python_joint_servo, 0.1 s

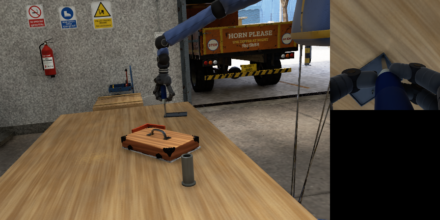R joints 77 47 -104 76 -63 -7 154, 841 -463 867, 6 -3 -100, 82 -57 7, 17, tips 0 -21 157, 15 15 159, -15 22 159. Torso joints 902. Base. Camera 542 1303 1222, 16 -96 -23, -99 -15 -8
arm.servo_j([1.349, 0.820, -1.811, 1.325, -1.105, -0.118, 2.686])
arm.gripper.move(0.017)
arm.move_thumb(0.000, -0.021, 0.157)
arm.move_index(0.015, 0.015, 0.159)
arm.move_middle(-0.015, 0.022, 0.159)
torso.move(0.902)
base.move(0.000, 0.000, 0.000)

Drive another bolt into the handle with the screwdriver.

arm.servo_j([1.354, 0.828, -1.808, 1.335, -1.111, -0.119, 2.687])
arm.gripper.move(0.002)
arm.move_thumb(0.000, -0.009, 0.151)
arm.move_index(0.015, 0.010, 0.156)
arm.move_middle(-0.015, 0.004, 0.149)
